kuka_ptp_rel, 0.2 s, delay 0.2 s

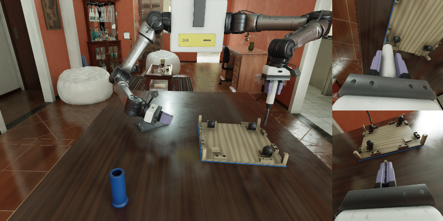R joints 17 35 -33 88 -69 55 -84, 485 -152 80, 17 94 -30, 98 -17 0, 2. L joints 92 58 -109 115 82 -73 -121, 461 286 212, 3 -1 -100, 0 -100 1, 30. Torso joints 382. Base. Camera 1295 -159 466, -92 -1 -39, -1 100 1

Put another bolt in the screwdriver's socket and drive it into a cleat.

R: GRIP(0.3)
L: PTP_REL {A1 0.55, A2 0.22, A3 0.32, A4 0.34, A5 0.54, A6 -0.63, A7 -0.05}
L: GRIP(1.1)
